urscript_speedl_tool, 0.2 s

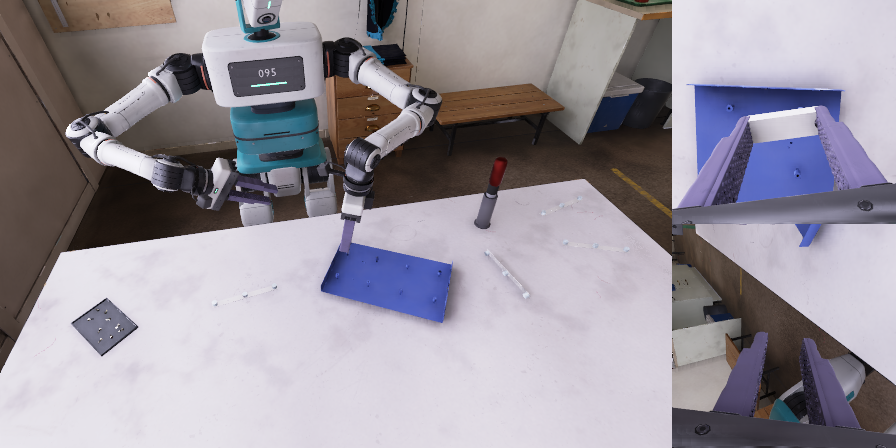R -203 619 796, 74 55 39, -57 82 -7, 32. L 2 702 707, -16 99 1, 15 1 99, 60. Base. Camera 801, -2 68 74, 100 4 0

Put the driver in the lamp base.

speedl(in_tool([-0.005, 0.019, -0.031, 0.00, 0.00, 0.00]), a=5) # right
rq_move(191) # right
speedl(in_tool([-0.135, -0.101, 0.066, -0.13, -0.45, 0.53]), a=5) # left
rq_move(155) # left
set_base([0.000, 0.000, 0.00])
